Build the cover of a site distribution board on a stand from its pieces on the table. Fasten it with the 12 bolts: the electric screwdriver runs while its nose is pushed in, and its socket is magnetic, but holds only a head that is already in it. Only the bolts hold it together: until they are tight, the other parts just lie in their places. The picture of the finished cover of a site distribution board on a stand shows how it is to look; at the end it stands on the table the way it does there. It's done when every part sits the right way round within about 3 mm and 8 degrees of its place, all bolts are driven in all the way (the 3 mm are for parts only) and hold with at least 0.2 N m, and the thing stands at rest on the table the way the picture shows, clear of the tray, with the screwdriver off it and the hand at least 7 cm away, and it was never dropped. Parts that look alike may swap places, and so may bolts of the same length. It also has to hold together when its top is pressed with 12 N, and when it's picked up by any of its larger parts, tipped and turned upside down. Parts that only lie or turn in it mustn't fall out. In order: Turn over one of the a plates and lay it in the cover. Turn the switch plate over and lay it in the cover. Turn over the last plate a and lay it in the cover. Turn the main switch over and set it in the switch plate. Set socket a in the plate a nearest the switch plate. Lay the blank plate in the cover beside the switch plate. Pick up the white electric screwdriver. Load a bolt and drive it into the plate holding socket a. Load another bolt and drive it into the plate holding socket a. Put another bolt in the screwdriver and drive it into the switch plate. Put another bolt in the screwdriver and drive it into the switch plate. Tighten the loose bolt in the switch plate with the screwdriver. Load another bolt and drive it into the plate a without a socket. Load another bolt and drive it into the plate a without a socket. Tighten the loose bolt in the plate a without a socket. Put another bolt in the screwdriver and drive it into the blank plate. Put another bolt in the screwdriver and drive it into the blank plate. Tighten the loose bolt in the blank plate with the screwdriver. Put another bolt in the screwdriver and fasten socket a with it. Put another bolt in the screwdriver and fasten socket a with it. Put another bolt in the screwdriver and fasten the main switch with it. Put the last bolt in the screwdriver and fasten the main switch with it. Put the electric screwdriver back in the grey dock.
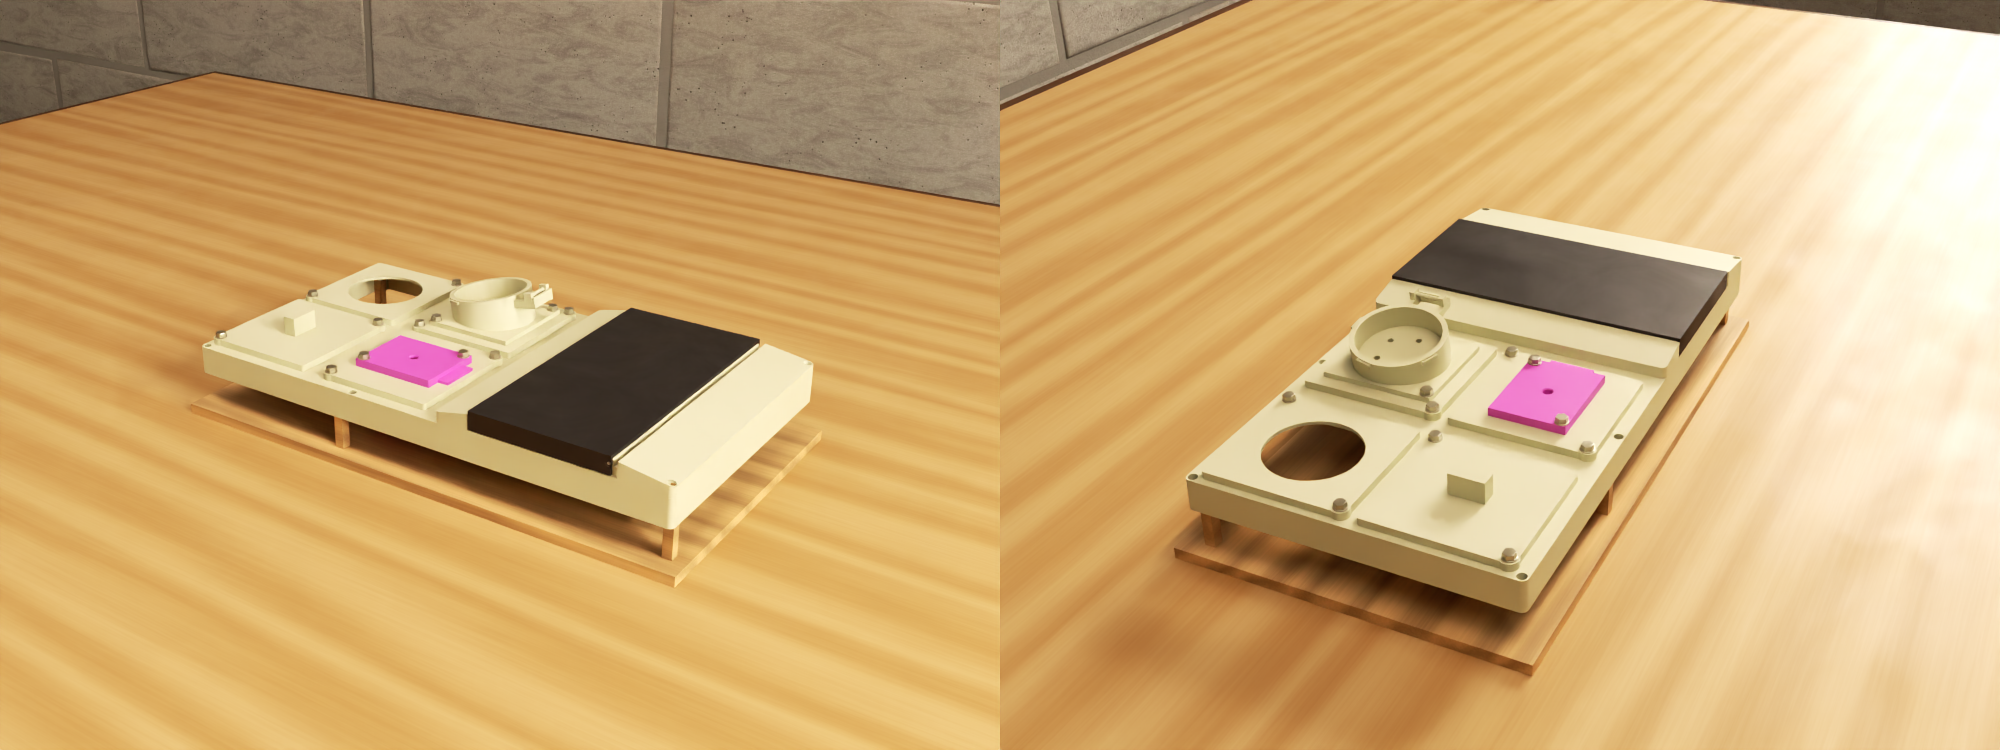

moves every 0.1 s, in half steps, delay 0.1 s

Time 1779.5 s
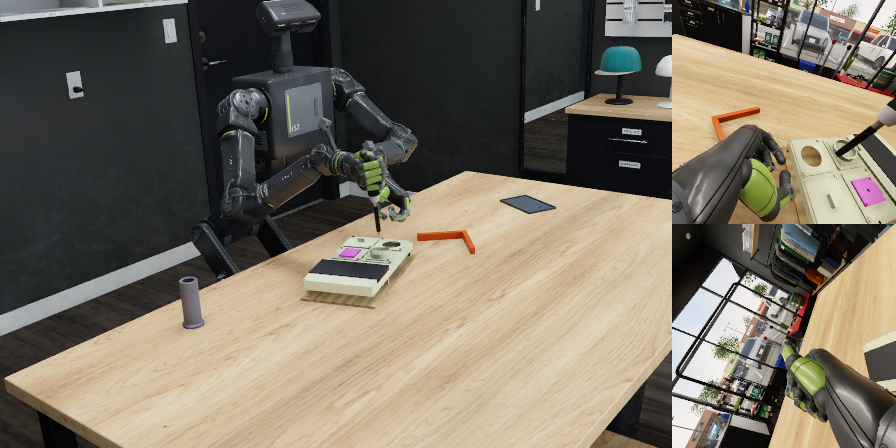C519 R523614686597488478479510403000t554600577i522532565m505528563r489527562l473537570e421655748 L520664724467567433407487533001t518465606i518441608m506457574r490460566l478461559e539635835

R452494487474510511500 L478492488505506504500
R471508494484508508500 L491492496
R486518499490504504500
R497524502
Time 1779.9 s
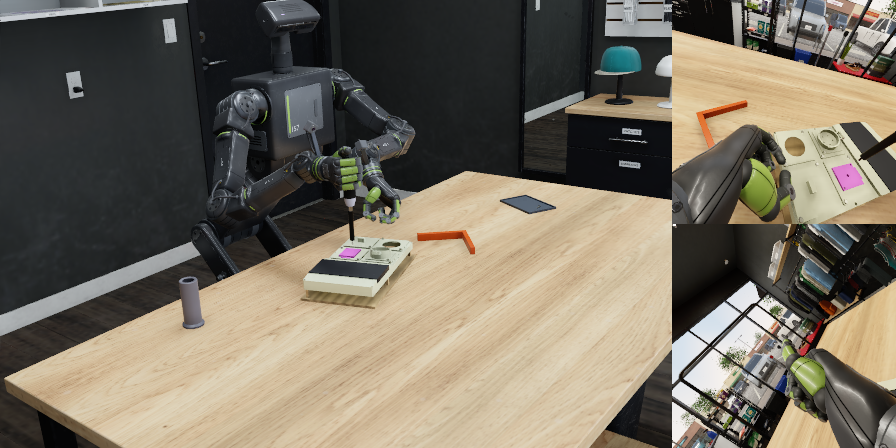C519 R514615683596491473472491404000t554600577i522532565m505528563r489527562l473537570e415657750 L516663722463568437408484536001t518465606i518441608m506457574r490460566l478461559e538632833

R500520500
R501512502
R500504504
R500500504
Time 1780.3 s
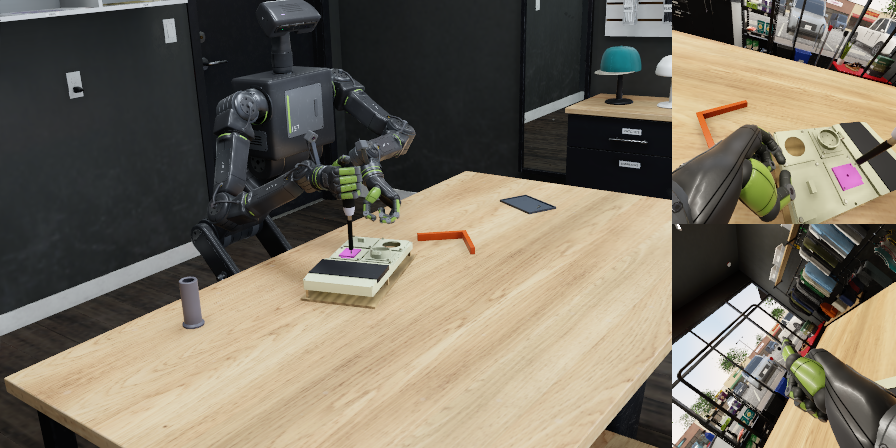C519 R513619682596490473472491404000t554600577i522532565m505528563r489527562l473537570e416660753 L516663722463568437408484536001t518465606i518441608m506457574r490460566l478461559e538632833

Re499496498
hold
hold
hold
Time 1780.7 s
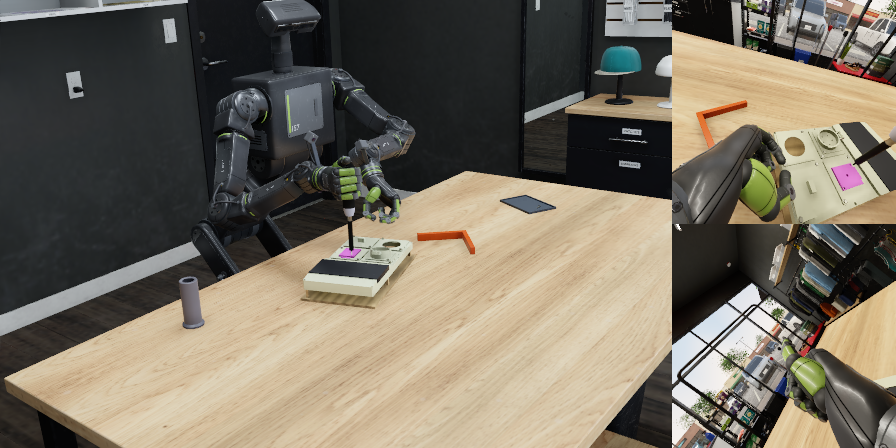C519 R514619682596490473472491404000t554600577i522532565m505528563r489527562l473537570e416659753 L516663722463568437408484536001t518465606i518441608m506457574r490460566l478461559e538632833

hold
hold
hold
hold
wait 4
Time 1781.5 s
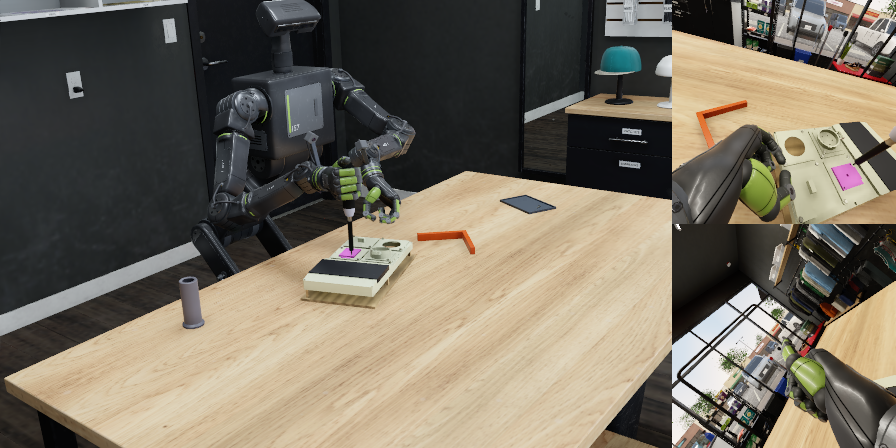C519 R514619682596490473472491404000t554600577i522532565m505528563r489527562l473537570e416659753 L516663722463568437408484536001t518465606i518441608m506457574r490460566l478461559e538632833

hold
hold
hold
hold
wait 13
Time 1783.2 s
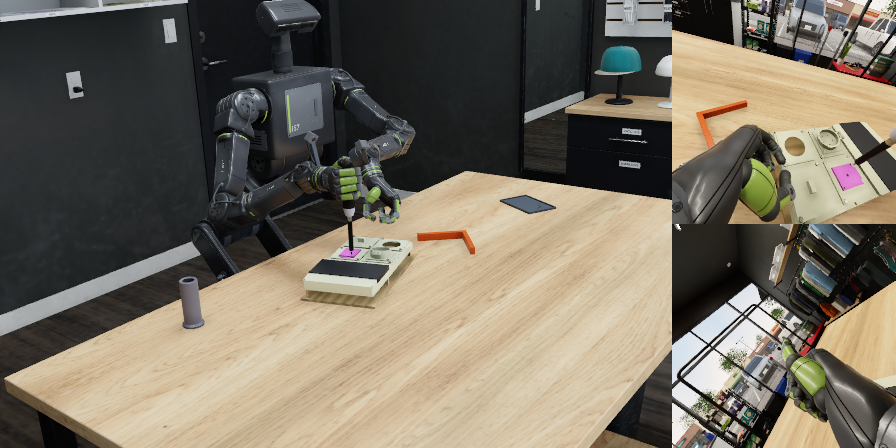C519 R514619682596490473472491404000t554600577i522532565m505528563r489527562l473537570e416659753 L516663722463568437408484536001t518465606i518441608m506457574r490460566l478461559e538632833

hold
hold
hold
hold
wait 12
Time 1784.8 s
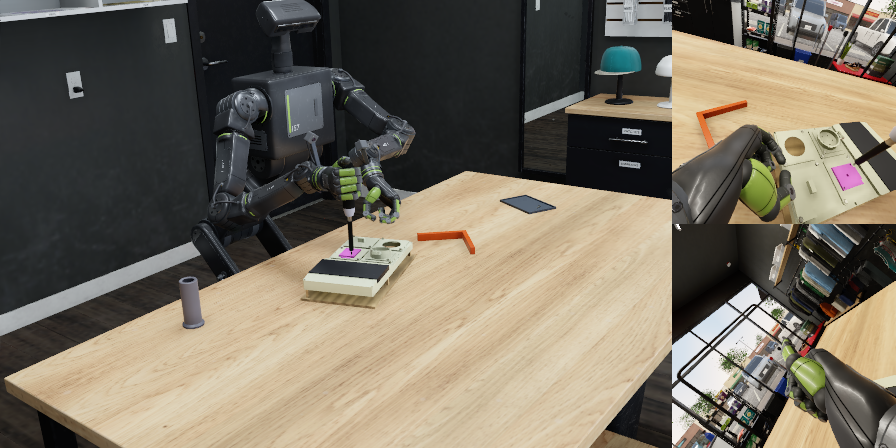C519 R514619682596490473472491404000t554600577i522532565m505528563r489527562l473537570e416659753 L516663722463568437408484536001t518465606i518441608m506457574r490460566l478461559e538632833

hold
hold
hold
hold
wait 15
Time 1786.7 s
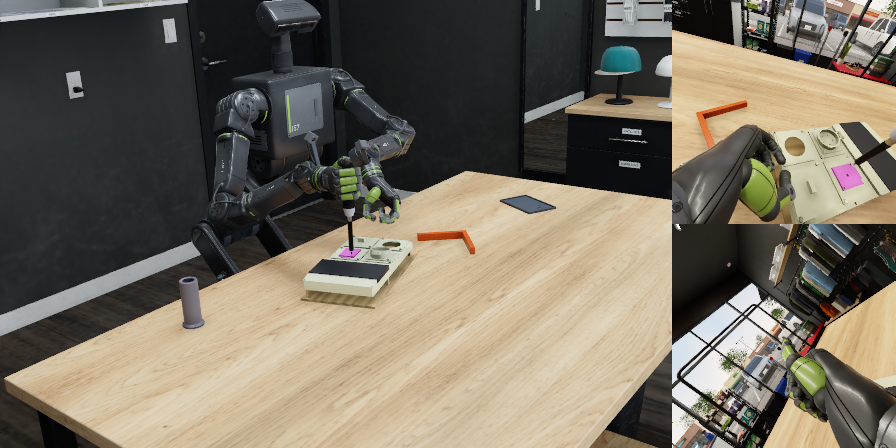C519 R514619682596490473472491404000t554600577i522532565m505528563r489527562l473537570e416659753 L516663722463568437408484536001t518465606i518441608m506457574r490460566l478461559e538632833

hold
hold
hold
hold
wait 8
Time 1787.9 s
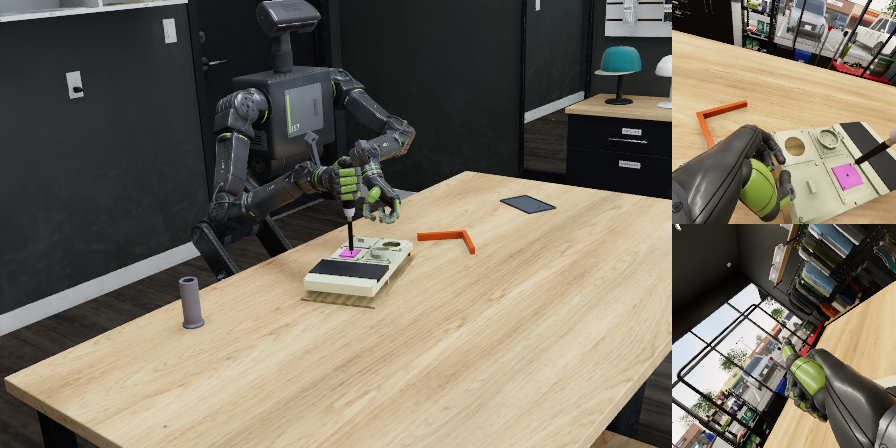C519 R514619682596490473472491404000t554600577i522532565m505528563r489527562l473537570e416659753 L516663722463568437408484536001t518465606i518441608m506457574r490460566l478461559e538632833

hold
hold
hold
hold
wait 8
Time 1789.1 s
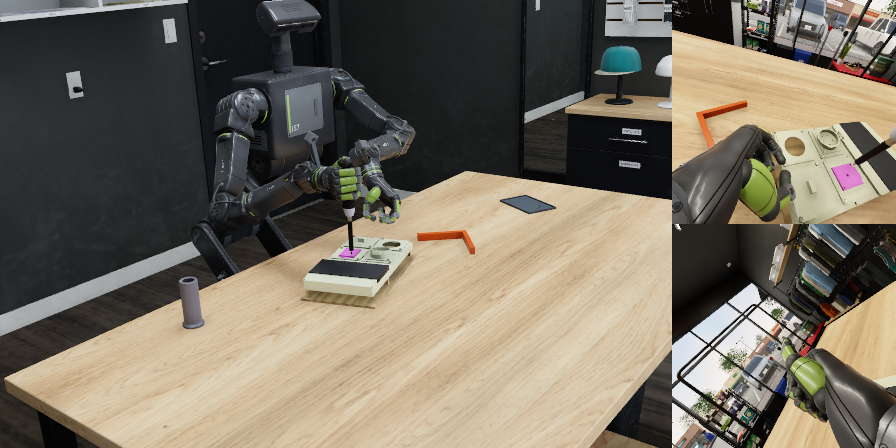C519 R514619682596490473472491404000t554600577i522532565m505528563r489527562l473537570e416659753 L516663722463568437408484536001t518465606i518441608m506457574r490460566l478461559e538632833

hold
hold
hold
hold
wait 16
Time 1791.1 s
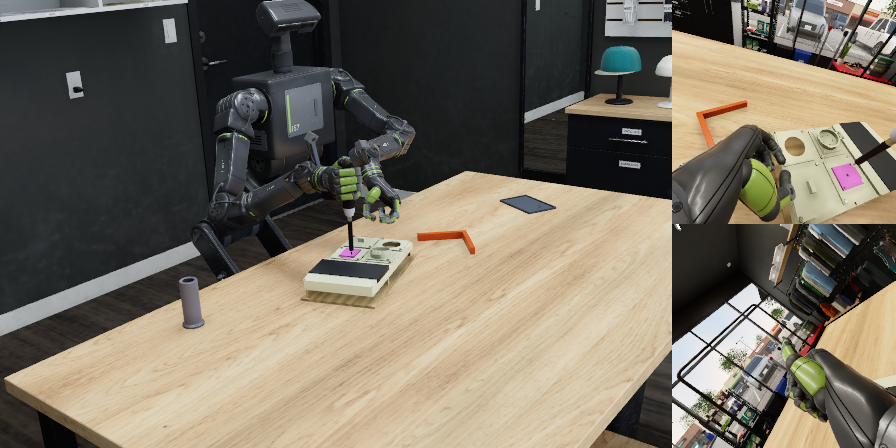C519 R514619682596490473472491404000t554600577i522532565m505528563r489527562l473537570e416659753 L516663722463568437408484536001t518465606i518441608m506457574r490460566l478461559e538632833

R502496503
R503496505
R503498505
R503498505
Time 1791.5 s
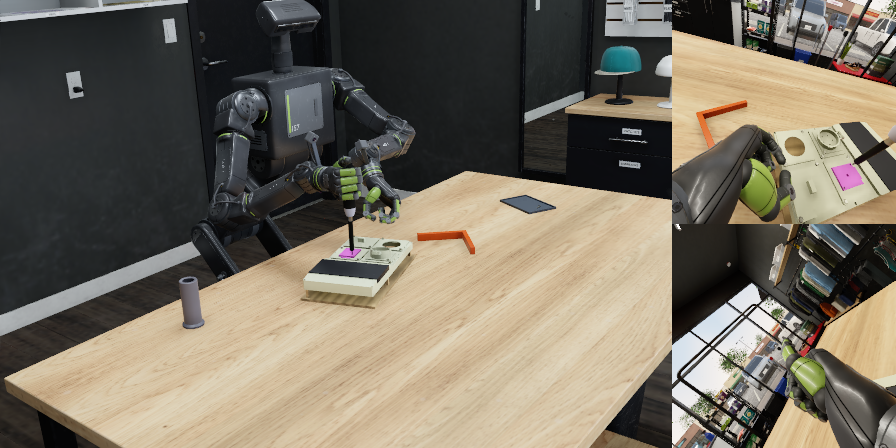C519 R514619683596490473472491404000t554600577i522532565m505528563r489527562l473537570e416660753 L516663722463568437408484536001t518465606i518441608m506457574r490460566l478461559e538632833

hold
R500498504
hold
R499498503
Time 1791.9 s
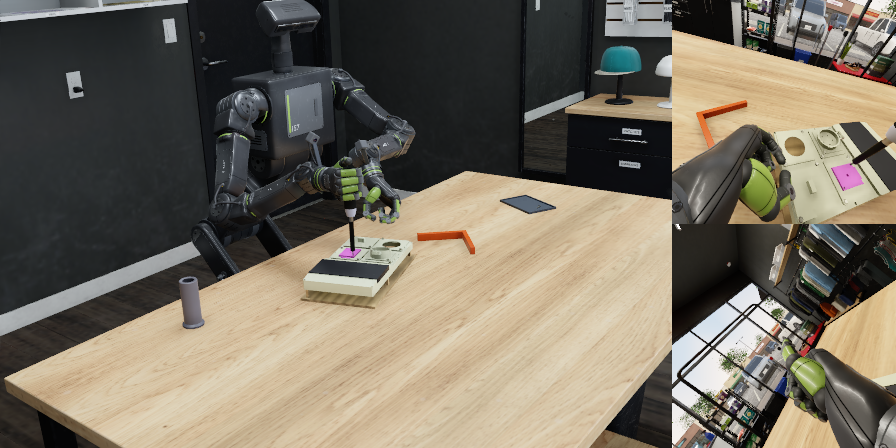C519 R514620683596490473472491404000t554600577i522532565m505528563r489527562l473537570e417660753 L516663722463568437408484536001t518465606i518441608m506457574r490460566l478461559e538632833

R499498503
hold
R499498503
hold
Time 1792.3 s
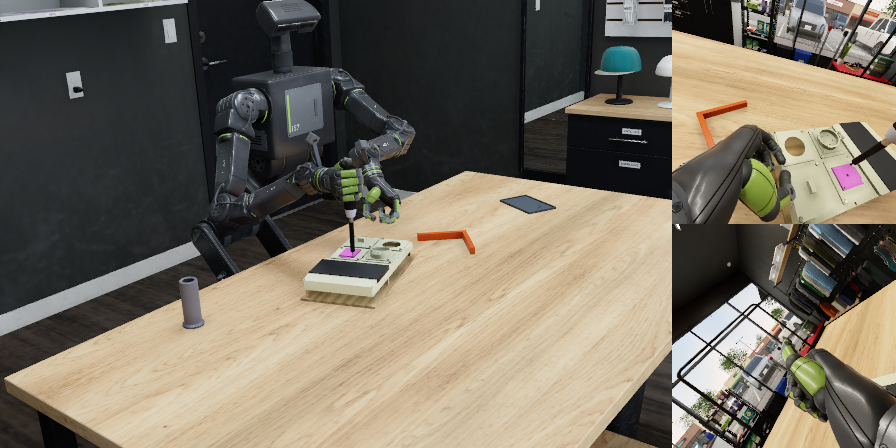C519 R514620683596490473472491404000t554600577i522532565m505528563r489527562l473537570e417660754 L516663722463568437408484536001t518465606i518441608m506457574r490460566l478461559e538632833

R501498502
hold
R499496503
hold
hold
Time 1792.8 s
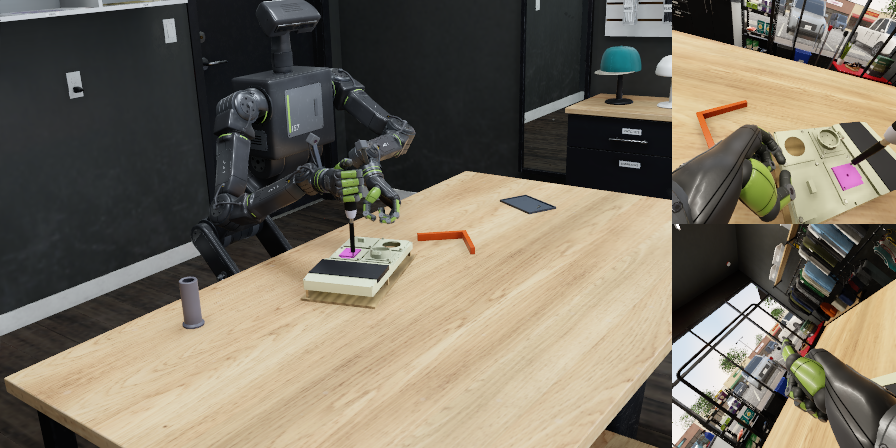C519 R514620683596490473472491404000t554600577i522532565m505528563r489527562l473537570e417660754 L516663722463568437408484536001t518465606i518441608m506457574r490460566l478461559e538632833

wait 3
R499498503
R499500503
R499500503
R499500503
R500500504e497498499
